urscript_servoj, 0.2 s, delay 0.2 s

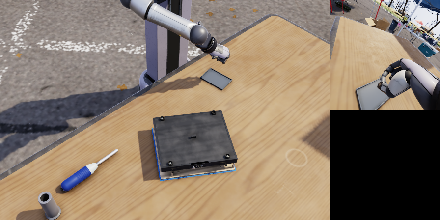R joints 111 78 58 104 -56 -49 -26, 453 -226 853, -21 23 -95, 76 65 -1, 0, tips 15 33 90, 16 44 91, 6 37 56, -9 35 49. Torso joints 694. Base. Camera 1095 -1097 1788, -48 43 -77, 66 75 1
servoj([1.9318, 1.3650, 1.0070, 1.8072, -0.9736, -0.8563, -0.4553])
rq_move(255)
set_thumb([0.015, 0.033, 0.090])
set_index([0.016, 0.044, 0.091])
set_middle([0.006, 0.037, 0.056])
set_ring([-0.009, 0.035, 0.049])
set_torso([0.694])
set_base([0.000, 0.000, 0.0000])

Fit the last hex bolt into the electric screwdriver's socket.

servoj([1.8755, 1.2419, 1.0482, 1.6425, -0.7795, -1.0689, -0.8400])
set_thumb([0.015, 0.036, 0.089])
set_index([0.017, 0.041, 0.090])
